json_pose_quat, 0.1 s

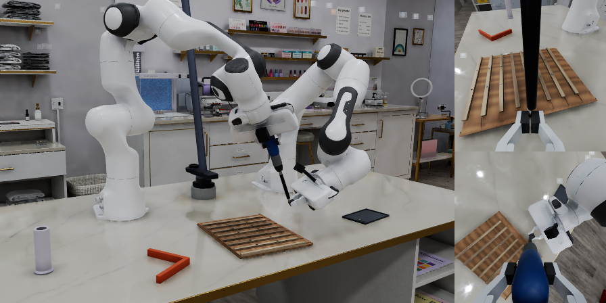R 470 -38 291, -13 56 -82, 75 60 29, 34. L 496 39 95, -30 -84 -46, -94 34 0, 2. Camera 1574 -923 509, -82 54 -17, 55 84 1
{"right": {"position": [0.470, -0.038, 0.291], "rotation": [0.176, -0.377, -0.877, -0.241], "gripper": 0.034}, "left": {"position": [0.496, 0.039, 0.095], "rotation": [0.426, 0.490, -0.699, 0.299], "gripper": 0.002}}

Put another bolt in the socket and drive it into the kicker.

{"right": {"position": [0.472, -0.036, 0.285], "rotation": [0.176, -0.377, -0.877, -0.242], "gripper": 0.000}, "left": {"gripper": 0.003}}
